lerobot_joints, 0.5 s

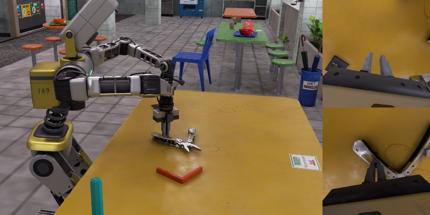R joints 93 5 -112 82 -84 69 -36, 437 25 50, 0 0 -100, 93 36 0, 7. L joints 101 54 -113 97 -85 76 2, 460 280 102, 0 0 -100, -64 -77 0, 22. Torso joints 358. Base. Camera 294 -1547 747, 7 94 -34, 100 -7 1
{"right_j1.pos": 93.0, "right_j2.pos": 5.2, "right_j3.pos": -111.7, "right_j4.pos": 82.0, "right_j5.pos": -83.9, "right_j6.pos": 69.3, "right_j7.pos": -35.7, "right_grip.pos": 7, "left_j1.pos": 101.1, "left_j2.pos": 53.9, "left_j3.pos": -112.6, "left_j4.pos": 97.5, "left_j5.pos": -85.0, "left_j6.pos": 75.9, "left_j7.pos": 2.2, "left_grip.pos": 20, "t1.pos": 357.5, "forward.pos": 0.0, "left.pos": 0.0, "turn_left.pos": 0.0}

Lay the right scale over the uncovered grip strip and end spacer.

{"right_j1.pos": 92.4, "right_j2.pos": 5.0, "right_j3.pos": -112.0, "right_j4.pos": 81.5, "right_j5.pos": -84.3, "right_j6.pos": 68.9, "right_j7.pos": -35.9, "right_grip.pos": 0, "left_j1.pos": 101.1, "left_j2.pos": 53.9, "left_j3.pos": -112.6, "left_j4.pos": 97.5, "left_j5.pos": -84.9, "left_j6.pos": 75.9, "left_j7.pos": 2.2, "left_grip.pos": 20, "t1.pos": 357.6, "forward.pos": 0.1, "left.pos": 0.0, "turn_left.pos": 0.0}
